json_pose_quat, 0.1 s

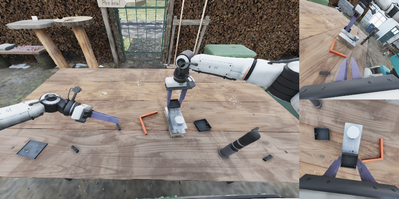R 542 -168 137, 0 0 -100, -5 100 0, 61. L 430 148 151, -4 -87 -50, -69 -34 64, 14. Base. Head -3 46. Camera 150 -4 579, 69 -4 -72, -5 -100 0
{"right": {"position": [0.542, -0.168, 0.137], "rotation": [0.002, 0.023, -1.000, 0.002], "gripper": 0.061}, "left": {"position": [0.430, 0.148, 0.151], "rotation": [0.471, 0.800, -0.330, 0.172], "gripper": 0.014}, "base": [0.000, 0.000, 0.000], "head": [-0.051, 0.805]}

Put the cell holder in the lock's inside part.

{"right": {"position": [0.542, -0.168, 0.129], "rotation": [0.002, 0.023, -1.000, -0.001], "gripper": 0.057}, "left": {"position": [0.422, 0.199, 0.141], "rotation": [0.417, 0.841, -0.320, 0.125]}, "head": [-0.048, 0.805]}
